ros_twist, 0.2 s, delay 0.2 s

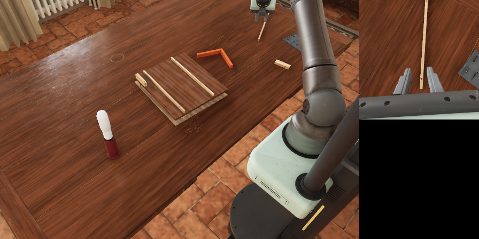R 611 -505 93, 13 -35 -93, -82 -56 10, 31. Base. Camera -114 730 963, 47 -43 -77, -68 -73 0

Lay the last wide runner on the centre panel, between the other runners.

twist: {linear: {x: -0.015, y: -0.032, z: -0.088}, angular: {x: 0.08, y: -0.12, z: -0.23}}
gripper: {position: 0.026}
cmd_vel: {linear: {x: 0.000, y: 0.000}, angular: {z: 0.00}}
